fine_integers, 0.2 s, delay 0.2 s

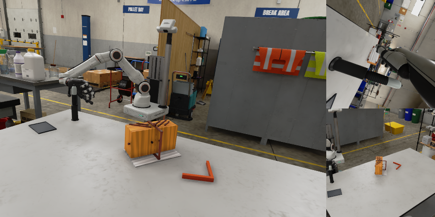R 666 -37 156, 68 68 -29, -68 72 8, 0, tips 91 136 113, 33 114 149, 7 120 158, -19 111 150, -45 97 129. Base. Camera 1332 1050 503, -81 -51 -30, -56 82 10
66617,-3694,15598,-6481,17918,5980,0,9143,13564,11301,3256,11435,14881,695,11968,15782,-1892,11096,15019,-4530,9717,12942,0,0,0

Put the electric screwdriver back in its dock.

60993,-5112,15617,-6562,17908,6045,0,9163,13611,11365,3247,11432,14873,691,11986,15788,-1897,11113,15024,-4542,9713,12885,-7,6,1
